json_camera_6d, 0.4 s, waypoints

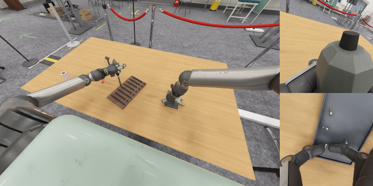R 222 77 722, 0 46 89, 100 -3 2, 6, tips 0 -13 129, 23 102 130, 0 11 130, -23 102 130. L -131 -226 757, 71 -47 53, 70 34 -63, 0, tips 0 4 140, 23 33 49, 0 18 74, -23 33 49. Base. Head 20 55. Camera 641, 0 -57 -82
{"right": {"position": [0.222, 0.077, 0.722], "rotation": [-0.033, -0.886, 0.462, 0.999, -0.029, 0.016], "gripper": 0.006, "thumb": [0.000, -0.013, 0.129], "index": [0.023, 0.102, 0.130], "middle": [0.000, 0.011, 0.130], "ring": [-0.023, 0.102, 0.130]}, "left": {"position": [-0.131, -0.226, 0.757], "rotation": [-0.118, -0.814, -0.568, 0.696, 0.340, -0.632], "gripper": 0.000, "thumb": [0.000, 0.004, 0.140], "index": [0.023, 0.033, 0.049], "middle": [0.000, 0.018, 0.074], "ring": [-0.023, 0.033, 0.049]}, "base": [0.000, 0.000, 0.000], "head": [0.354, 0.959]}

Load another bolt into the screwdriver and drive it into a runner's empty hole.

{"right": {"position": [0.222, 0.077, 0.722], "rotation": [-0.033, -0.886, 0.462, 0.999, -0.029, 0.016], "gripper": 0.006, "thumb": [0.000, -0.012, 0.129], "index": [0.023, 0.103, 0.129], "middle": [0.000, 0.010, 0.130], "ring": [-0.023, 0.102, 0.130]}, "left": {"position": [-0.133, -0.229, 0.759], "rotation": [-0.115, -0.817, -0.565, 0.698, 0.339, -0.631], "gripper": 0.000, "thumb": [0.000, -0.003, 0.137], "index": [0.018, -0.012, 0.021], "middle": [0.005, -0.011, 0.021], "ring": [-0.018, -0.014, 0.020]}, "base": [0.000, 0.000, 0.000], "head": [0.354, 0.959]}
